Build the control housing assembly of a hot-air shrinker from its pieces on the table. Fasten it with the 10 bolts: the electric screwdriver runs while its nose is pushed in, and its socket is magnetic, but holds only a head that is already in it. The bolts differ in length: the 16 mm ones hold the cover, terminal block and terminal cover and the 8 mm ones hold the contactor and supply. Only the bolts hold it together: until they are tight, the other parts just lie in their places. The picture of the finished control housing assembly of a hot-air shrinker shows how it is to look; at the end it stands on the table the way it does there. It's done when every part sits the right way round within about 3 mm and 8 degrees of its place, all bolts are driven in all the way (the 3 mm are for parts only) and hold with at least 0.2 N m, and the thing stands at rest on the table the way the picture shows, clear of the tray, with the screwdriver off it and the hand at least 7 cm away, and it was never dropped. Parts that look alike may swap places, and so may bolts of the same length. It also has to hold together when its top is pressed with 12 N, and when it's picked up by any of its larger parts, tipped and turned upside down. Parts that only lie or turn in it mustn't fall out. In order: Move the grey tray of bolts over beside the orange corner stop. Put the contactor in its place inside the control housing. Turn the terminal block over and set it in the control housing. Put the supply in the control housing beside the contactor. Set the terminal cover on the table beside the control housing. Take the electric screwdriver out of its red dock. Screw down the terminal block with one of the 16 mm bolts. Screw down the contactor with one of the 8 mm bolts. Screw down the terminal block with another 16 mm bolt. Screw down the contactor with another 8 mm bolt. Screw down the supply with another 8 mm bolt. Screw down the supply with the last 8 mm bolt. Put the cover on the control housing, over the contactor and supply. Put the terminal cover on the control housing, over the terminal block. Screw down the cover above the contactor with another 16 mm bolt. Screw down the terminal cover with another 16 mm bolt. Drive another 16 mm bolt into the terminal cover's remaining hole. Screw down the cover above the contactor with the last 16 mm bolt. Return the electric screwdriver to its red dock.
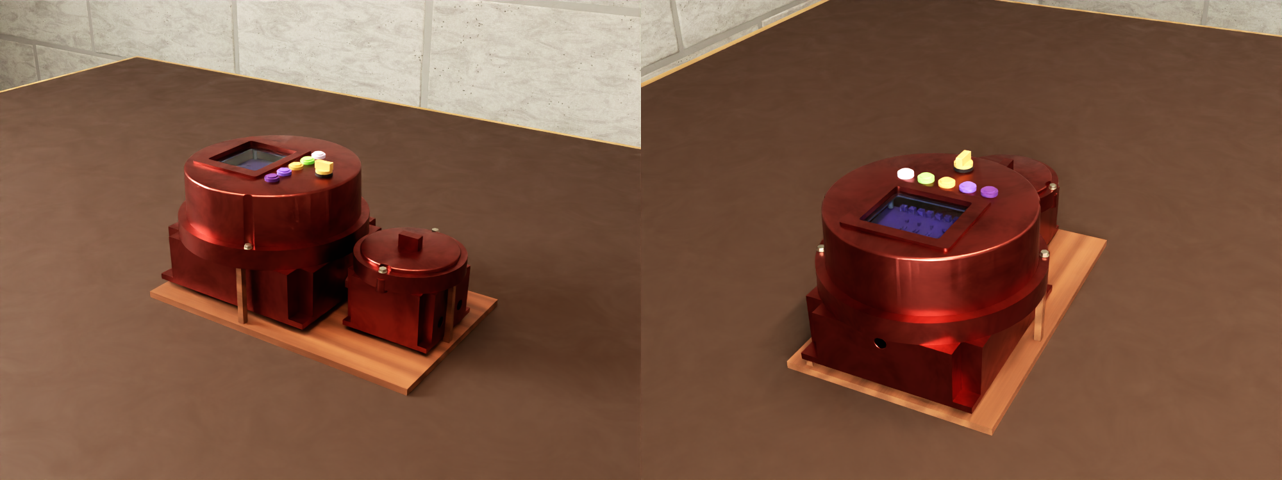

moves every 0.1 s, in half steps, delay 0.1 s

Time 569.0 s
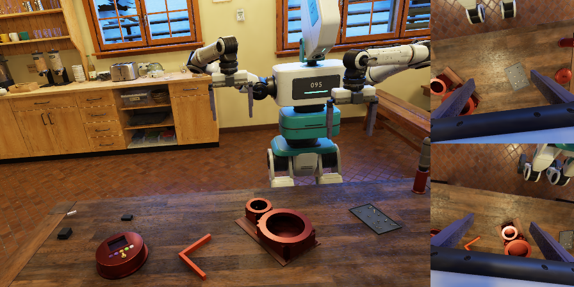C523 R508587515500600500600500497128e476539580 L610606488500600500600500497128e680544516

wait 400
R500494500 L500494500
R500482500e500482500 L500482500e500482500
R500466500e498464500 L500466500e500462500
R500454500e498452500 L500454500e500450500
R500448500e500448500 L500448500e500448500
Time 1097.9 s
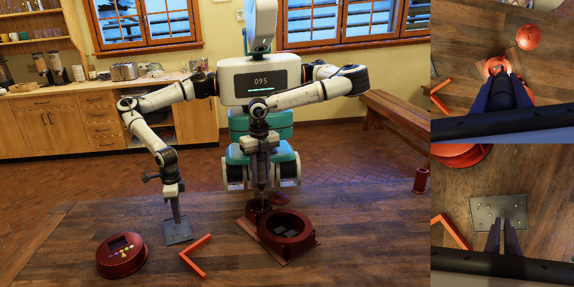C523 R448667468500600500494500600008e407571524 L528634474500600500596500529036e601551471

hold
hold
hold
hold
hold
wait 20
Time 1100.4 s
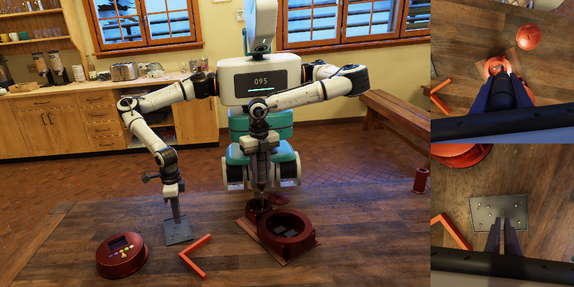C523 R448667468500600500494500600008e407571524 L528634474500600500596500529036e601551471

hold
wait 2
R498504500 L500498500
R496510501500498500500 L500502500
R494518501500494500500 L500504498
R492522499500494500500 L500504498
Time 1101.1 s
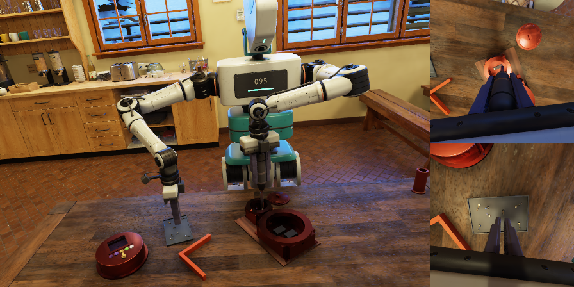C523 R448669468500600500492500600008e407572524 L528635474500600500596500529036e601551471

R492522499500494500500 L500504500
R496520499 L500504502
R498516500 L500504502
R500512500 L500504500
R500508500 L500506500
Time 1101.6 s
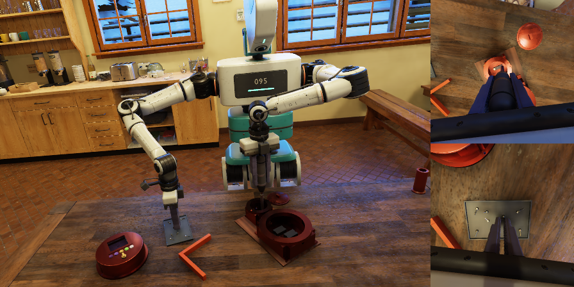C523 R446674468500600500490500599008e408574523 L528637474500600500596500529036e601552471

R500506502500500500492 L500506500
R500504502 L500506500e498496500
L500504500
L500502500
hold
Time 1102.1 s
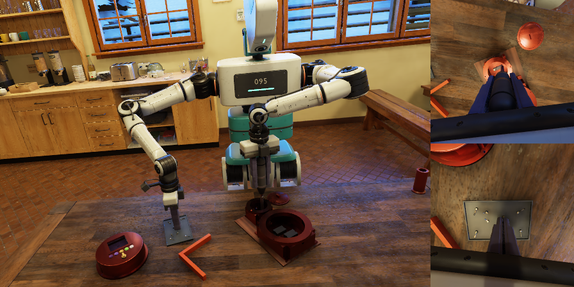C523 R446675468500600500490500599002e408574523 L528639474500600500596500529036e601553471

hold
L500498500
hold
hold
hold
L500498500
hold
hold
L500500500
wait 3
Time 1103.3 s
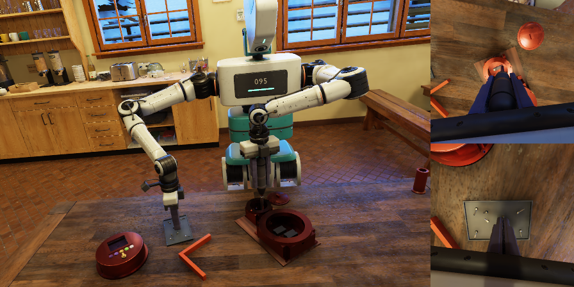C523 R446675468500600500490500599002e408574523 L528639473500600500596500529036e601553471

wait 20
L500502500
L500506500
L500510500
L500512500
L500510500
L500510500
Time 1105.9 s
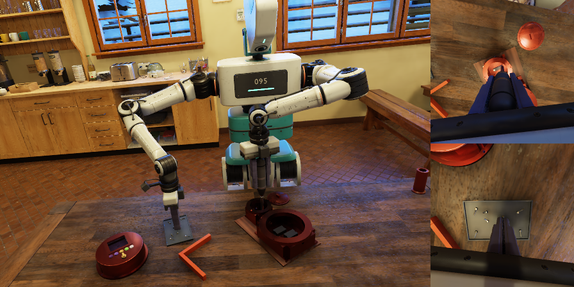C523 R446675468500600500490500599002e408574523 L528640474500600500596500529036e600553471

hold
hold
hold
hold
hold
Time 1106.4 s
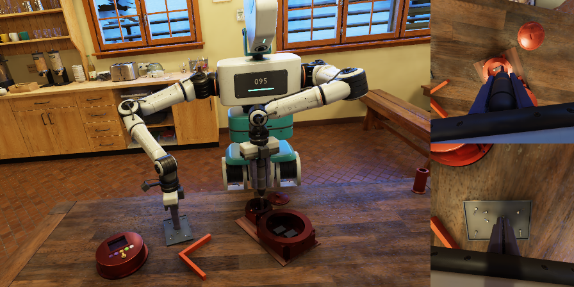C523 R446675468500600500490500599002e408574523 L528640474501600500596500529036e600553471

hold
hold
hold
L500508500
hold
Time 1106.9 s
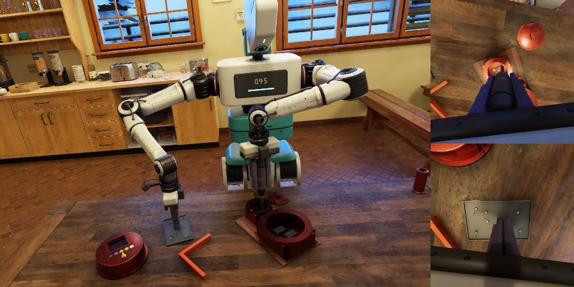C523 R446675468500600500490500599002e408574523 L528640474500600500596500529036e600554471

hold
hold
hold
hold
hold
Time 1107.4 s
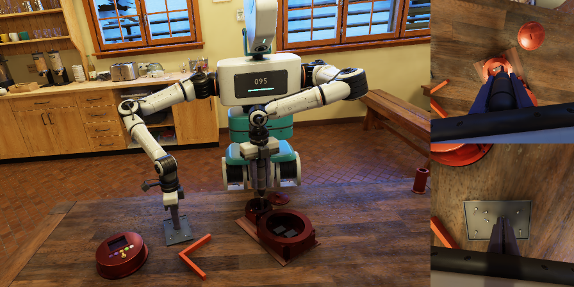C523 R446675468500600500490500599002e408574523 L528640474501600500596500529036e600554471

L500508500
hold
L500508500
hold
hold
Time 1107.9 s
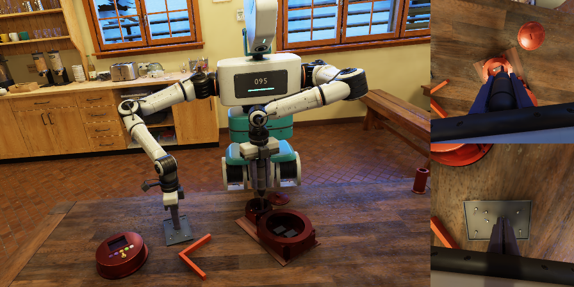C523 R446675468500600500490500599002e408574523 L528641473501600500596499529036e600554471

L502508500
hold
hold
L500508500
hold
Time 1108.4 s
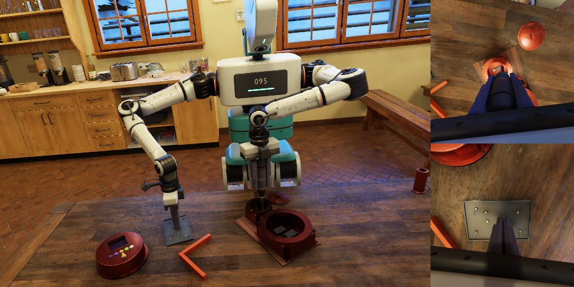C523 R446675468500600500490500599002e408574523 L528641473500600500596500529036e600554471

hold
hold
hold
hold
L500508500
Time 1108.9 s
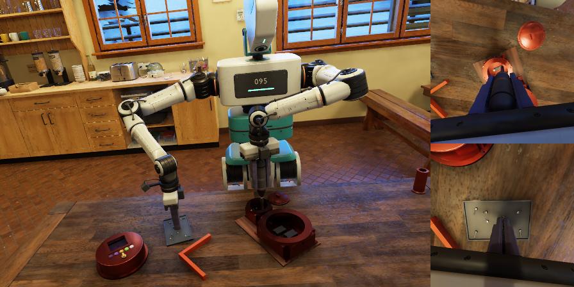C523 R446675468500600500490500599002e408574523 L528641473500600500596500529036e600554471

hold
hold
L500508500
hold
hold
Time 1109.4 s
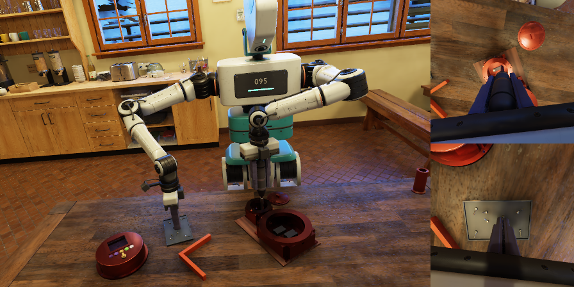C523 R446675468500600500490500599002e408574523 L528641473500600500596500529036e600554471

hold
hold
L500508500
hold
hold
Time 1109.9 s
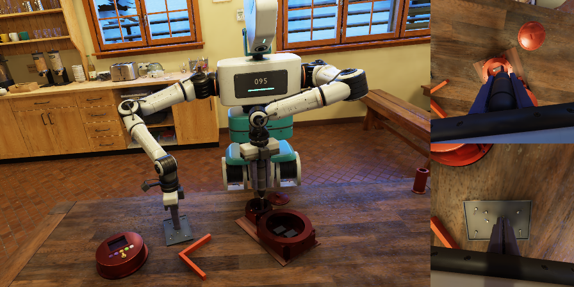C523 R446675468500600500490500599002e408574523 L528641473501600500596500529036e600554471

L500508500
hold
hold
hold
hold
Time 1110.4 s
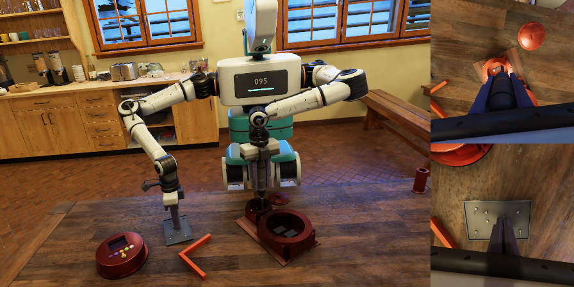C523 R446675468500600500490500599002e408574523 L528641473500600500596500529036e600554471

hold
hold
hold
L500508500
hold
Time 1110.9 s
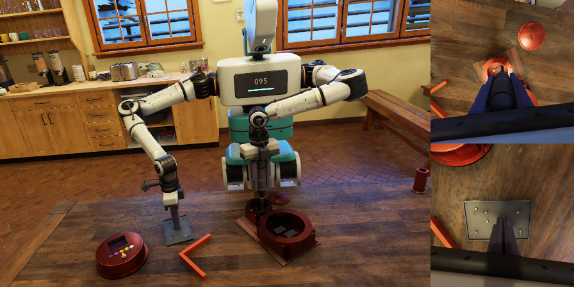C523 R446675468500600500490500599002e408574523 L528641473500600500596500529036e600554471

hold
hold
hold
hold
hold
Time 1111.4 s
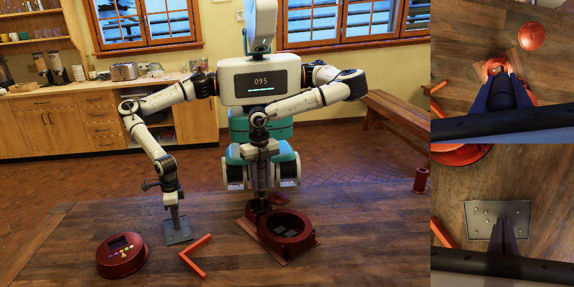C523 R446675468500600500490500599002e408574523 L528642473500600500596500529036e600554471

hold
hold
hold
hold
hold
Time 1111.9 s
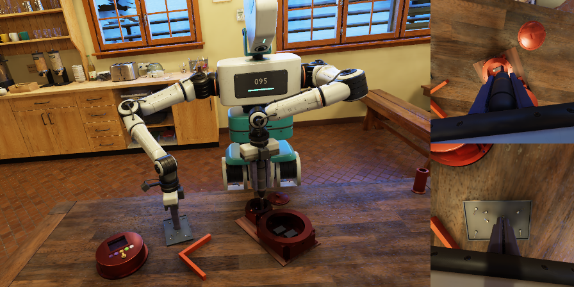C523 R446675468500600500490500599002e408574523 L528642473500600500596500529036e600554471

hold
hold
hold
hold
hold
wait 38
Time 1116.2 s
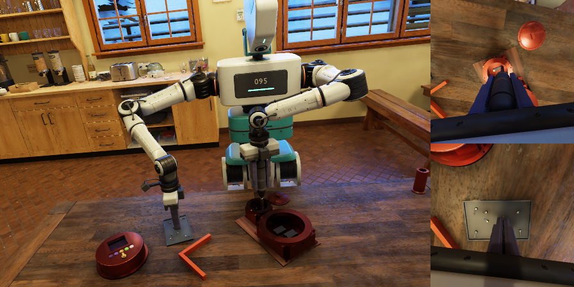C523 R446675468500600500490500599002e408574523 L528642473500600500596500529036e600554471

hold
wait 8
L500504500
L500500500
L500492500
L500484500
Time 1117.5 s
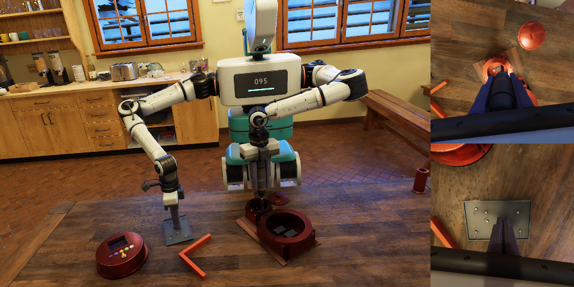C523 R446675468500600500490500599002e408574523 L528641473500600500596500529036e600554471

L500468500
L500446500
L500436500
L500432498
L498444500e501466504
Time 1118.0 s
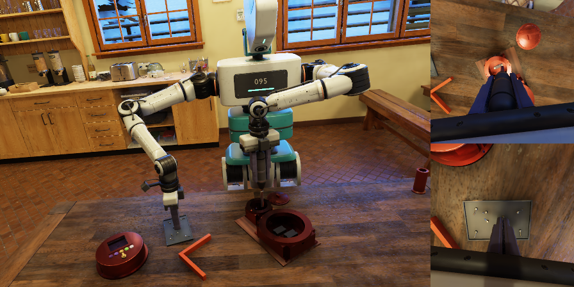C523 R446675468500600500490500599002e408574523 L528629473500600500596500529036e602548472

L498462500
L500482500
L500494500
hold
hold
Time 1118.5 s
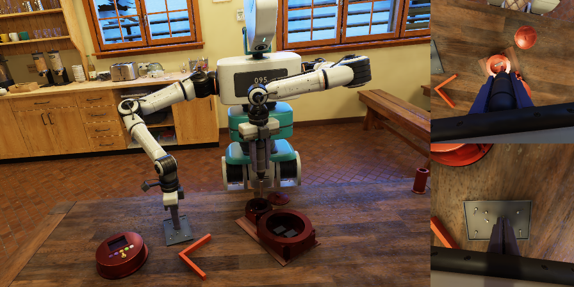C523 R446675468500600500490500599002e408573523 L528622473500600500596500529036e602544472

hold
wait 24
R500500500 L506492501
R500496500 L516486501
R500482500 L537474504
R502468500500498498500 L558462506
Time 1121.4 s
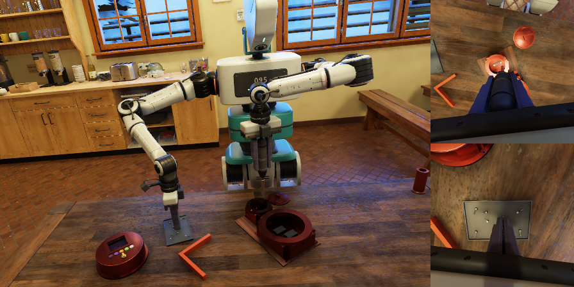C523 R446673468500600500490500599002e408573523 L532620474500600500596500529036e607543473

R516458501499488494500 L570452506
R535452504498478490500 L577446509
R554454505495464485500 L581444508e579472531
R572458507494450479500 L578444506
R585462507492440475500 L576448507
